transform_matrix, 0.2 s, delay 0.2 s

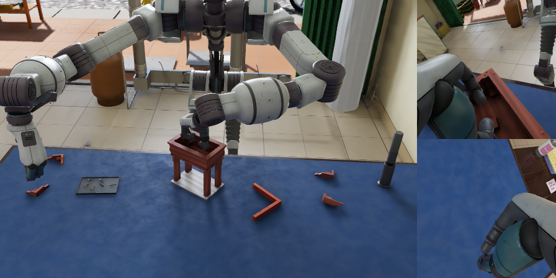R 906 -484 1032, -28 -36 -89, 76 48 -43, 0, tips 21 46 153, 25 71 155, 8 55 93. L 604 -32 943, -13 6 -99, 68 74 -4, 14, tips 24 -34 133, 26 -83 135, 8 -54 93. Base. Camera 1868 103 1803, -83 -6 -55, -7 100 0
right matrix: -0.586 0.762 -0.276 0.906 0.798 0.484 -0.359 -0.484 -0.140 -0.431 -0.892 1.032; gripper: 0.000; thumb: 0.021 0.046 0.153; index: 0.025 0.071 0.155; middle: 0.008 0.055 0.093
left matrix: -0.725 0.676 -0.130 0.604 0.674 0.736 0.062 -0.032 0.138 -0.043 -0.990 0.943; gripper: 0.014; thumb: 0.024 -0.034 0.133; index: 0.026 -0.083 0.135; middle: 0.008 -0.054 0.093
base: 0.000 0.000 0.000

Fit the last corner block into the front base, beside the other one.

right middle: 0.008 0.054 0.094
left matrix: -0.727 0.675 -0.127 0.605 0.673 0.737 0.061 -0.032 0.135 -0.041 -0.990 0.905; gripper: 0.015; thumb: 0.024 -0.033 0.134; index: 0.025 -0.083 0.135
